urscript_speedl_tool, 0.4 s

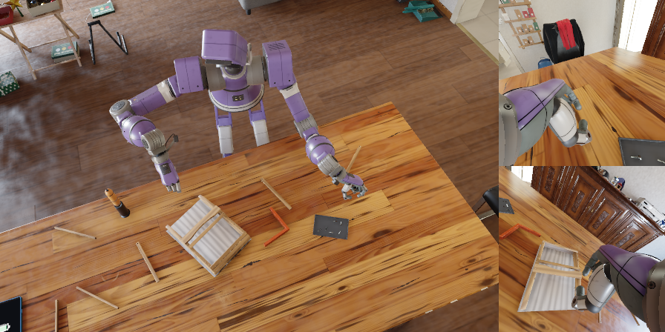R -390 1373 788, 0 100 0, 39 0 -92, 14, tips 18 27 107, 17 67 108, 6 44 74, -10 40 66. L 348 1572 808, 9 90 -42, -98 0 -21, 13, tips 18 -27 106, 18 -66 108, 6 -43 74, -10 -40 66. Base. Camera 2397, -6 84 53, 100 7 0

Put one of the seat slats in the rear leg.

speedl(in_tool([0.000, 0.000, 0.000, 0.00, 0.00, 0.00]), a=5) # right
rq_move(220) # right
set_thumb([0.000, 0.000, 0.000]) # right
set_index([0.000, 0.000, 0.000]) # right
set_middle([0.000, 0.000, 0.000]) # right
set_ring([0.000, 0.000, 0.000]) # right
speedl(in_tool([0.000, 0.000, 0.000, 0.00, 0.00, 0.00]), a=5) # left
rq_move(221) # left
set_thumb([0.000, 0.000, 0.000]) # left
set_index([0.000, 0.000, 0.000]) # left
set_middle([0.000, 0.000, 0.000]) # left
set_ring([0.000, 0.000, 0.000]) # left
set_base([0.001, -0.120, 0.107])
